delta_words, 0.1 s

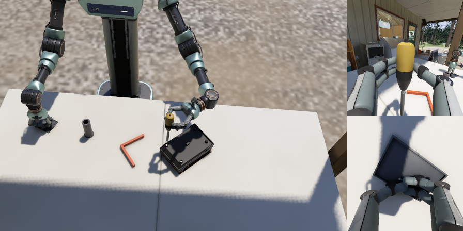R -564 1403 912, -4 100 -1, 98 4 20, 0, tips 0 -4 128, 12 4 129, -12 3 129. L 69 1135 792, -79 -6 -61, -61 -1 79, 30, tips 0 23 144, 12 -24 146, -12 -24 146. Base. Camera 2164, 6 81 59, 100 -7 0

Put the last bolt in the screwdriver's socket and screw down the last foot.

R left 1 tipaway 0t500512491i500489494m500490493 L up 1 close 15t500477490i500519493m500519494 B500500500
